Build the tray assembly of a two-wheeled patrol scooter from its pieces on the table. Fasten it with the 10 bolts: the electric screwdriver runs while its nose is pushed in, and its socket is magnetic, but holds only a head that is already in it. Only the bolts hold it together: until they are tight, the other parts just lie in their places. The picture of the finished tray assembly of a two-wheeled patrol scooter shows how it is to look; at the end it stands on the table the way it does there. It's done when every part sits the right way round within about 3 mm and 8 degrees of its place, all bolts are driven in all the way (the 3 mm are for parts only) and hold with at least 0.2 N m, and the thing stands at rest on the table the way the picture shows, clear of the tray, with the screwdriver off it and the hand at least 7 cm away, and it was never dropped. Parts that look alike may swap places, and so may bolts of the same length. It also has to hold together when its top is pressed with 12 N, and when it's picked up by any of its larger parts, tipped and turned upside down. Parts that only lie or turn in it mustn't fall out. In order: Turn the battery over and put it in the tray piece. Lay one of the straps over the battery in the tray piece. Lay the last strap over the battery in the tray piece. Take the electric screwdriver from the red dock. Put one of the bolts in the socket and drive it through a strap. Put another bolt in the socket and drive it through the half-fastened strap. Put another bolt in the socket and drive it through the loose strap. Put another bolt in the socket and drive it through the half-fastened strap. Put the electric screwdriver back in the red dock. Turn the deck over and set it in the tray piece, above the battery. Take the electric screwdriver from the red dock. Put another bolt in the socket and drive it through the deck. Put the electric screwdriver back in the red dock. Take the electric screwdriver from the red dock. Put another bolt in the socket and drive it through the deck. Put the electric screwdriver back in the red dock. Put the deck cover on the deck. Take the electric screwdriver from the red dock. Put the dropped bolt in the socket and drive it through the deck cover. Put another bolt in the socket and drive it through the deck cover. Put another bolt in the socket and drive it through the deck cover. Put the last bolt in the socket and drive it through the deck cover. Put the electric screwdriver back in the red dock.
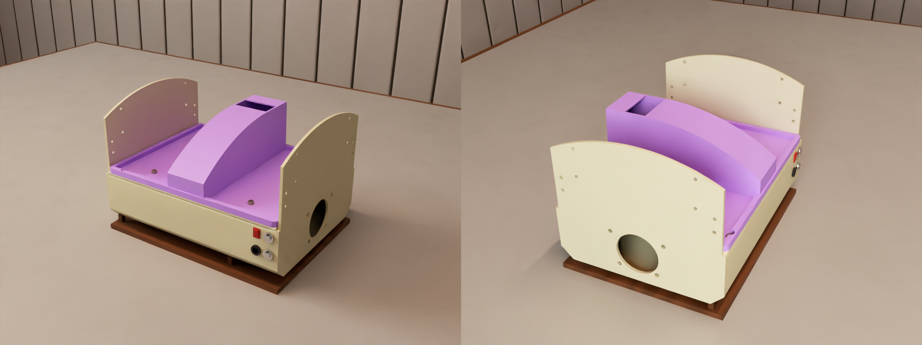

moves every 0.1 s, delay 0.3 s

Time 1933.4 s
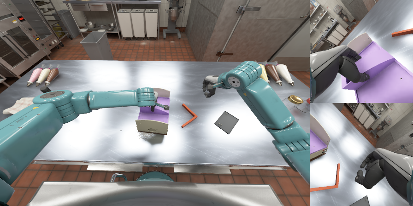C552 R565600344500600500502500600003t518534606i518560608m506544574e607582268 L498622340500600500486500401036t513481624i521430625m504429625e422568300 E501552

hold
hold
hold
hold
Lt501475494
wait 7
Lm501508498
L500500501
L501498503500500501500
L502496504500500502500
hold
L501498503
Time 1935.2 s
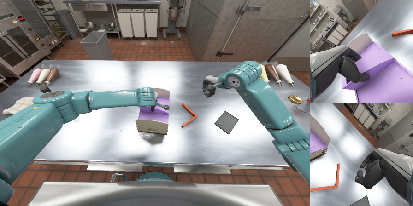C552 R565600344500600500502500600003t518534606i518560608m506544574e607582268 L498622340500600500486500401036t513481624i521430625m505429625e422568300 E501552

hold
Li500514496
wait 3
L501499503
L501499504
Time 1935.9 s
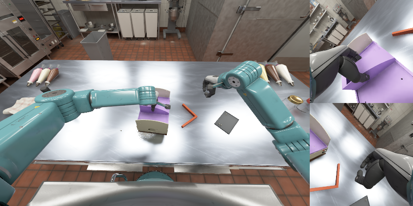C552 R565600344500600500502500600003t518534606i518560608m506544574e607582268 L498622341498600499487499401036t513482625i521431625m505430625e424567301 E501552

L501500505m500506498
L501500505
L500500500500500500500t501473493i500512497
hold
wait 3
